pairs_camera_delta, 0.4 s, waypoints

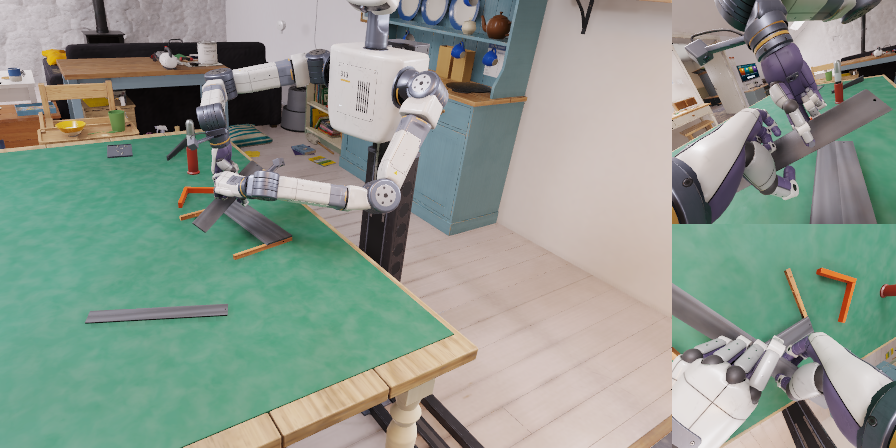R -293 -114 1465, 65 73 21, -61 35 71, 0, tips 15 42 122, 23 57 125, 5 56 124, -10 43 56, -22 42 51. L -317 -86 1443, -27 42 86, 83 56 -1, 33, tips 15 -14 109, 15 -80 110, 6 -44 74, -10 -40 66, -21 -39 60. Base. Camera 733, 6 -88 -46

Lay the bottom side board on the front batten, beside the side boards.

R: position x=+0 y=+0 z=+0 thumb thumb_x=+0 thumb_y=+18 thumb_z=-8 index index_x=-2 index_y=-12 index_z=-5 middle middle_x=+0 middle_y=-9 middle_z=-4 ring ring_x=+0 ring_y=+0 ring_z=+0 little little_x=+1 little_y=+0 little_z=+0 | L: position x=-1 y=+1 z=+4 rotation rx=+2.0 ry=+0.4 rz=-0.5 grip=+1 thumb thumb_x=+0 thumb_y=+1 thumb_z=+0 index index_x=-1 index_y=+0 index_z=+0 middle middle_x=+0 middle_y=+0 middle_z=+0 ring ring_x=+0 ring_y=+0 ring_z=+0 little little_x=+0 little_y=+0 little_z=+0
